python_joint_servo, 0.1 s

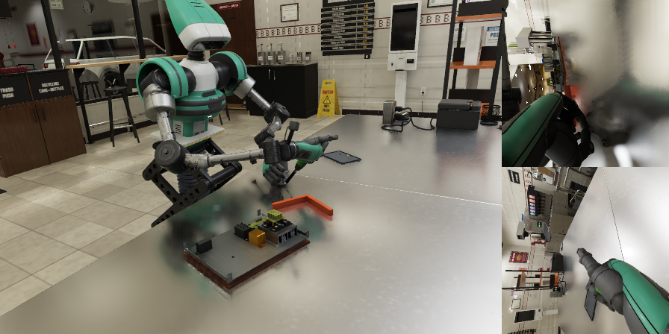R joints 41 29 -28 81 111 -52 49, 592 -45 173, -17 96 20, 83 25 -50, 0, tips 66 95 80, 22 45 77, 5 43 76, -11 41 74, -29 45 75. L joints 52 23 -78 103 8 -43 -16, 495 -104 3, 75 0 -66, 0 100 0, 0, tips 18 -39 106, 20 -51 108, 6 -44 65, -10 -42 58, -21 -41 53. Torso joints 208. Base. Camera 1033 -1159 484, -51 80 -32, 85 52 -6
right.servo_j([0.709, 0.503, -0.486, 1.411, 1.932, -0.902, 0.852])
right.gripper.move(0.000)
right.move_thumb(0.066, 0.095, 0.080)
right.move_index(0.022, 0.045, 0.077)
right.move_middle(0.005, 0.043, 0.076)
right.move_ring(-0.011, 0.041, 0.074)
right.move_little(-0.029, 0.045, 0.075)
left.servo_j([0.900, 0.408, -1.356, 1.799, 0.131, -0.745, -0.275])
left.gripper.move(0.000)
left.move_thumb(0.018, -0.039, 0.106)
left.move_index(0.020, -0.051, 0.108)
left.move_middle(0.006, -0.044, 0.065)
left.move_ring(-0.010, -0.042, 0.058)
left.move_little(-0.021, -0.041, 0.053)
torso.move(0.208)
base.move(0.000, 0.000, 0.000)

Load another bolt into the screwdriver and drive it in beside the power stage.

right.servo_j([0.700, 0.506, -0.487, 1.419, 1.930, -0.899, 0.851])
right.move_thumb(0.064, 0.095, 0.080)
right.move_index(0.022, 0.046, 0.074)
right.move_middle(0.005, 0.045, 0.073)
right.move_ring(-0.011, 0.041, 0.072)
right.move_little(-0.029, 0.045, 0.074)
left.servo_j([0.897, 0.406, -1.357, 1.797, 0.126, -0.745, -0.273])
left.move_thumb(0.018, -0.043, 0.104)
left.move_index(0.020, -0.048, 0.106)
